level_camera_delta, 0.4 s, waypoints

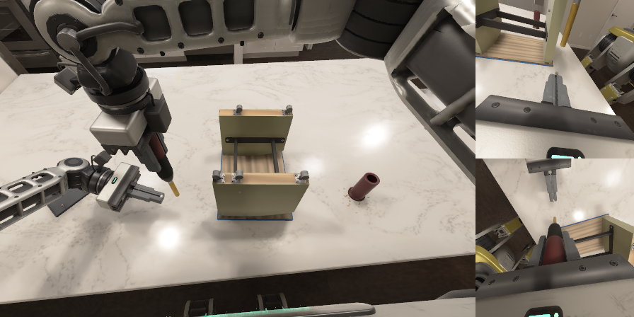R -144 282 217, 0 100 0, 8 0 100, 30. L -203 471 230, 94 28 -18, -18 -2 -98, 2. Base. Head -4 53. Camera 1309, 0 80 60, 100 0 0

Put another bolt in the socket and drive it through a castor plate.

R499502499500500500490 L543487489500501487499 B500500500 E500500
